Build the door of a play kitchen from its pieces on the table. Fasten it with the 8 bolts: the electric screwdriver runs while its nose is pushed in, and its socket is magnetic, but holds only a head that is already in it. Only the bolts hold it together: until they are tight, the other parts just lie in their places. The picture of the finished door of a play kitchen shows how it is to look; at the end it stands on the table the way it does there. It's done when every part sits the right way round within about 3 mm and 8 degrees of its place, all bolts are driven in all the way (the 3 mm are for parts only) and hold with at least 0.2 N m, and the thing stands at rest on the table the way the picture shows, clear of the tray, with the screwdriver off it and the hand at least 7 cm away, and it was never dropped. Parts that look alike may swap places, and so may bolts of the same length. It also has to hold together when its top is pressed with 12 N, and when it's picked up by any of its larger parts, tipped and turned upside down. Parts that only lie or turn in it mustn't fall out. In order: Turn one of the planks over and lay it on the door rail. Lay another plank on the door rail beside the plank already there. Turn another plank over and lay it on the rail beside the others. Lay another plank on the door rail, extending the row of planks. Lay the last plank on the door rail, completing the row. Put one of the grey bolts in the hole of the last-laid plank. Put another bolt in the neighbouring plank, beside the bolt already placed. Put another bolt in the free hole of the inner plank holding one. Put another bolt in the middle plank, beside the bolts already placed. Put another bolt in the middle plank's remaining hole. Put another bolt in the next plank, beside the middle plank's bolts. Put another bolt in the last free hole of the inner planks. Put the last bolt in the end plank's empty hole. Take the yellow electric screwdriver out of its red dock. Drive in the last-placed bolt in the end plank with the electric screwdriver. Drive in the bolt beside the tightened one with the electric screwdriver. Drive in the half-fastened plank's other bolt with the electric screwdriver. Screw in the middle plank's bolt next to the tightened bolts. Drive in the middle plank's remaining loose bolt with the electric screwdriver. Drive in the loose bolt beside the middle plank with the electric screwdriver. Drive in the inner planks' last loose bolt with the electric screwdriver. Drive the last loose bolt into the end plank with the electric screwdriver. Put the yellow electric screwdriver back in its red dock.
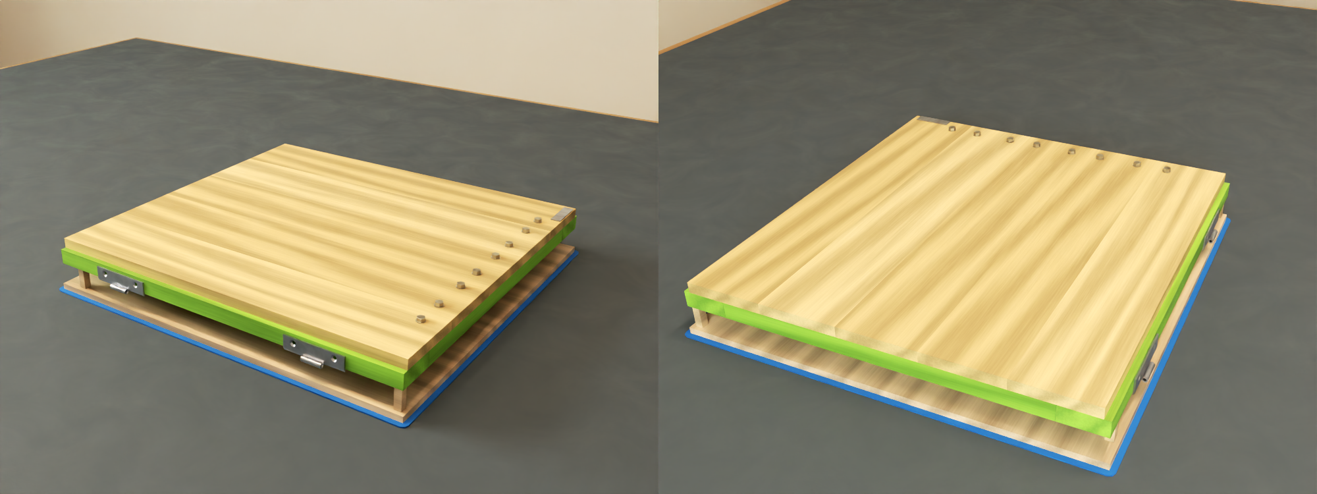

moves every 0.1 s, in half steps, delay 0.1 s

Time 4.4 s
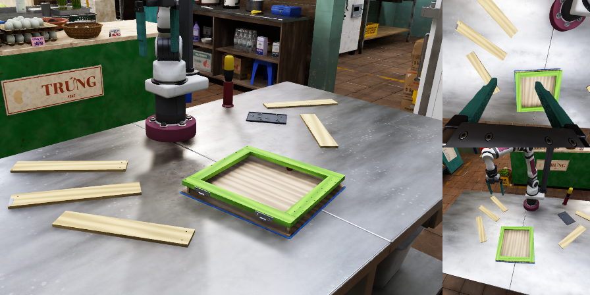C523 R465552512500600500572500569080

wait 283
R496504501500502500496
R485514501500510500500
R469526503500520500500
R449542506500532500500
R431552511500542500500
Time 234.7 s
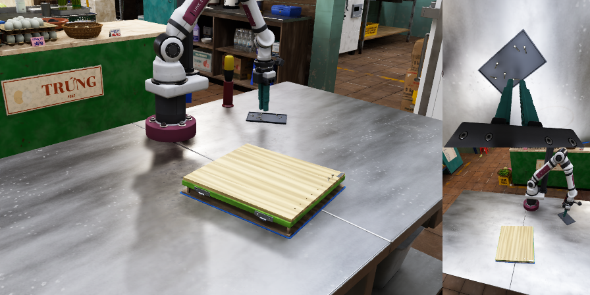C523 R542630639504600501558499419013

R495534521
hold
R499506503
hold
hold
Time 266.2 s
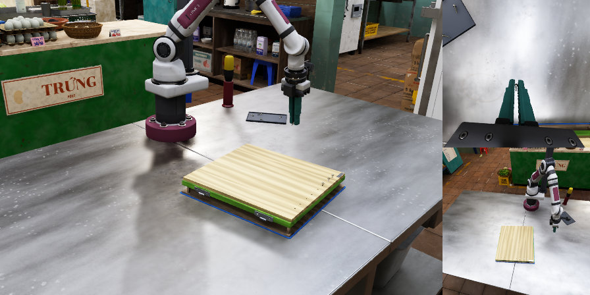C523 R562619575512598516567504426006

R505492392512526485500
R505492394513526484500
R505492394513528482500
R506492395511528479500
R507494397512528476500
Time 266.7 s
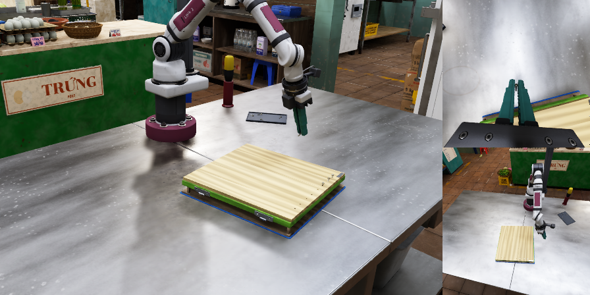C523 R563617548531592523548505413006

R506494400512526474500
R502496403511526472500
R502496408509524473500
R501496412509524471500
R500498415509524471500
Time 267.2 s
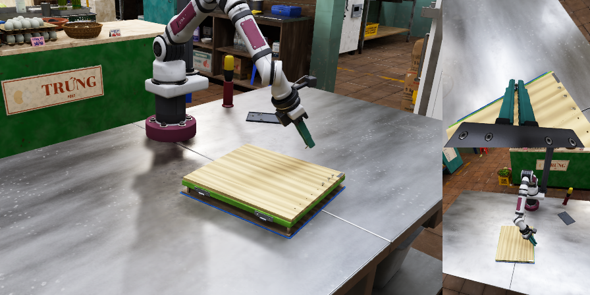C523 R564615524556580523530506405006

R499498417508524469500
R500500419507522467500
R501500421505522468500
R501502423505522468500
R500504425505522466500
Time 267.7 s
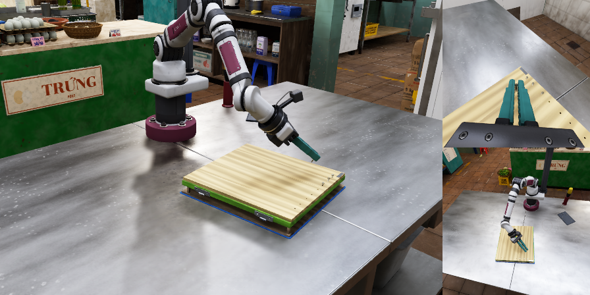C523 R564615504578560516514508401006

R500508430503522467500
R499512434501522468500
R499518441502520470500
R499522451501516474500
R499526468500510483500
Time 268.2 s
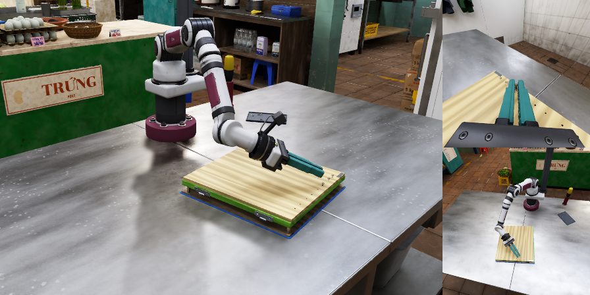C523 R563619488593537503500509400006

R501524485499506492500
R500514496
R499504498
hold
hold
hold
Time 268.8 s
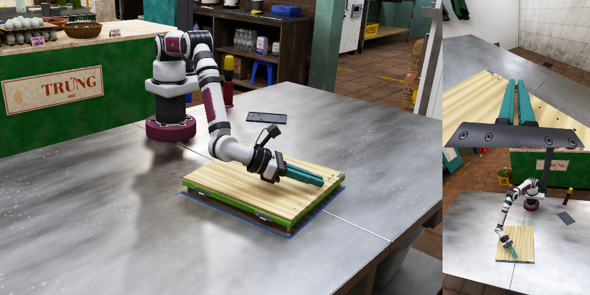C523 R563622486594534501498508400006

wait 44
R500502500
R500504500
R498506501
R498508501
R500508500
R500510500
